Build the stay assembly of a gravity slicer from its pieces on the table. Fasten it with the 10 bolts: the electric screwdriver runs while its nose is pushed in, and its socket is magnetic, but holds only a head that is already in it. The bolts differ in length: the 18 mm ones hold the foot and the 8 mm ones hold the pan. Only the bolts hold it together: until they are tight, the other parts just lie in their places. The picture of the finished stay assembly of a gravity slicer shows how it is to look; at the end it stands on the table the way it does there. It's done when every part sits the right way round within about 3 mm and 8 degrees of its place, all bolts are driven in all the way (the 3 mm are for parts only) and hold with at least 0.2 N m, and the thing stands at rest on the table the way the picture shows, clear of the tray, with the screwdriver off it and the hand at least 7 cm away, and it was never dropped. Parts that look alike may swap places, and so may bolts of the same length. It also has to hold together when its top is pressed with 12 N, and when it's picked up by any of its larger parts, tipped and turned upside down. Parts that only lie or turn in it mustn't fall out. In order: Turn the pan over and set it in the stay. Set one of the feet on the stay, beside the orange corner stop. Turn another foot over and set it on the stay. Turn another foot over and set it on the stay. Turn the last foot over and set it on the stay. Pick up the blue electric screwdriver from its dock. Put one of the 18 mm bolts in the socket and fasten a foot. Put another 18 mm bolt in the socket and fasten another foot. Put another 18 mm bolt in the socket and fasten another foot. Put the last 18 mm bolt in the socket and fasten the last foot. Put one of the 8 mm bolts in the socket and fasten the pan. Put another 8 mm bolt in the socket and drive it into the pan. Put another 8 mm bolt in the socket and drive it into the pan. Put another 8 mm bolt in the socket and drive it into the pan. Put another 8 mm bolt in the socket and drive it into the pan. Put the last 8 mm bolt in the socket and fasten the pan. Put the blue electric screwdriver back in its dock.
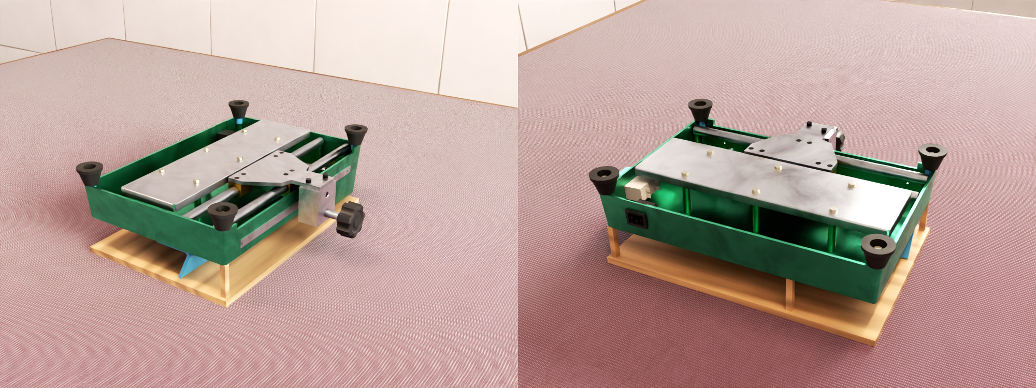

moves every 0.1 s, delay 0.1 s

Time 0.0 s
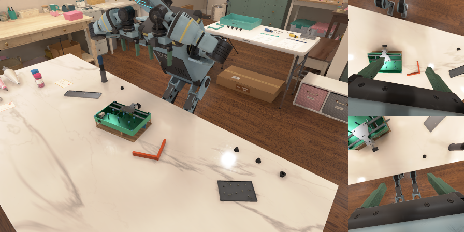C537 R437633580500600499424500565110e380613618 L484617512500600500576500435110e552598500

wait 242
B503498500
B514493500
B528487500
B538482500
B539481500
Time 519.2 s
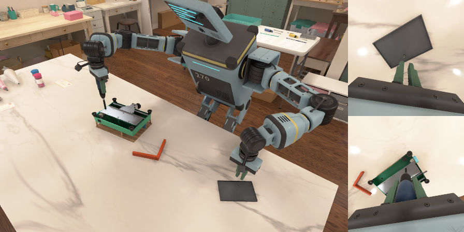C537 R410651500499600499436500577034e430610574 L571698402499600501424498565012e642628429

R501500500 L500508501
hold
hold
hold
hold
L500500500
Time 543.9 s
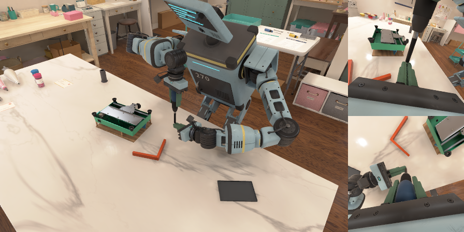C537 R502649469499600497436501577034e455600530 L502680468436527572575500566002e614654426

L500498501505500504500
R501503500 L499498501508500507500
L499498501509500508500
L500498501509500509500
L500498501509500508500
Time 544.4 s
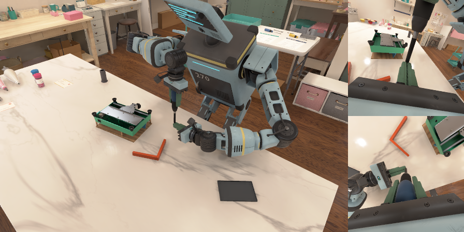C537 R502649469499600498436501577034e455600530 L502680468435516574575500566001e614660429

L499498502509500507500
L499498502505500505500
R501501500 L500498501500499501500
R501500499 L500498499496499497500
R501499500 L501499499494500494500
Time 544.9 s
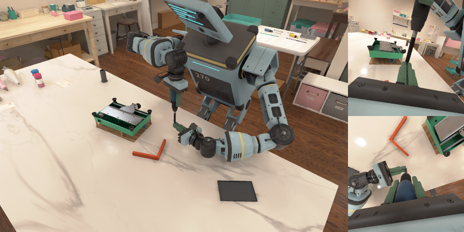C537 R502649469499600499436500577034e455600530 L502679469434503575575500566002e615666432

R500499500 L501499499494500494500
R500500500
L500500500
hold
hold
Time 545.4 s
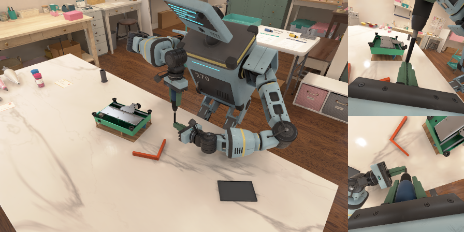C537 R502648469499600498436501577034e455600530 L502679468434513574575500566002e615661429

hold
hold
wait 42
L500500500500500500515
L500500500500500500513
hold
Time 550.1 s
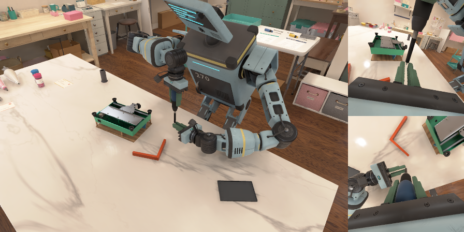C537 R502649469499600498436501577034e455600530 L502679468434513574575500566016e615661429

hold
R500498500 L501500500
R498494501 L504500497499500499500
R495489502 L509498492498501499500
R485486506 L516495484494501497500
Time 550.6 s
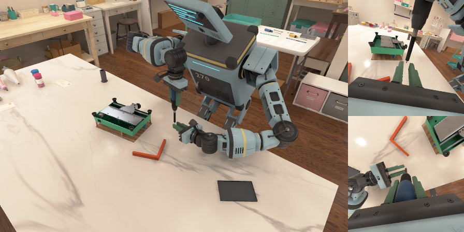C537 R502647469499600498436501577034e455599530 L504679467434515574575500566015e615661429

R473486512 L524492477490501495500e520471492
R463492517 L531488475484502491500
R457498520 L536484475478503488500
R453500521 L539483475474503486500
R453499521e478503534 L540482476473504485500
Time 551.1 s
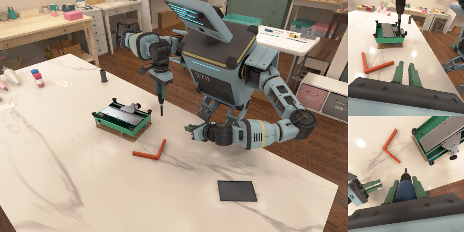C537 R484643477499600498436501577034e446599541 L519673454441545568578508562015e626644426

R453499522 L539481476474505484500
R454499522 L536481477474506484500
R456501522 L535482478475507484500
R457502522 L536483478475507483500e502476500
R457501523e489505531 L537483478476508482500
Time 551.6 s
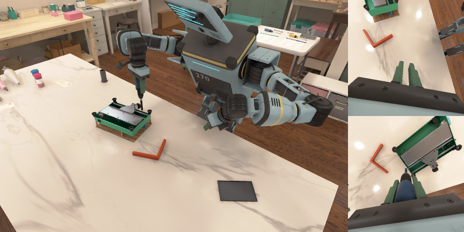C537 R458644489499600498436501577034e435603560 L540663441466585539586512549015e634627426

R456500523 L537482478477508482500
R454500521 L533482480479507484500
R453503520 L528486483482506486500
R453499520e496503523 L520490488487505489500
R456500521 L512495493492503493500
